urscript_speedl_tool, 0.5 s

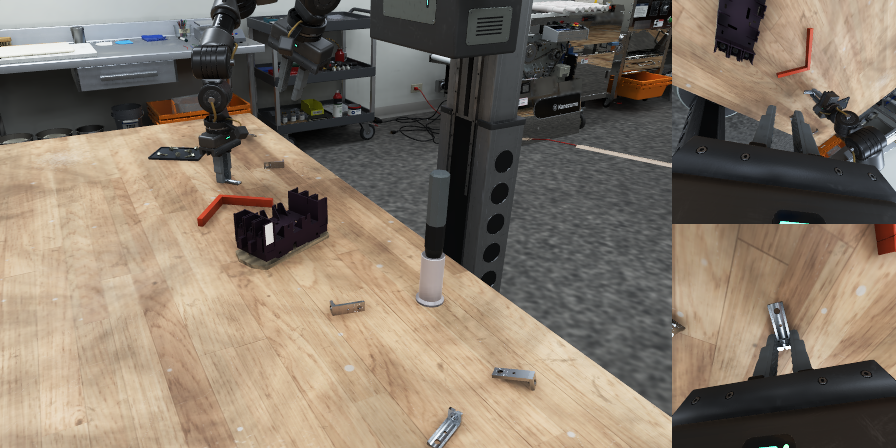R -292 526 1341, 0 100 0, -44 0 -90, 17. L -90 245 1082, -27 90 34, -80 -41 44, 24. Base. Camera 540, 0 44 90, 100 1 0

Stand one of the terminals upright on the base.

speedl(in_tool([0.012, 0.003, -0.046, 0.01, 0.04, 0.06]), a=5) # right
rq_move(255) # right
speedl(in_tool([0.001, 0.014, 0.051, -0.18, -0.27, 0.05]), a=5) # left
rq_move(200) # left
set_base([0.000, 0.000, 0.000])
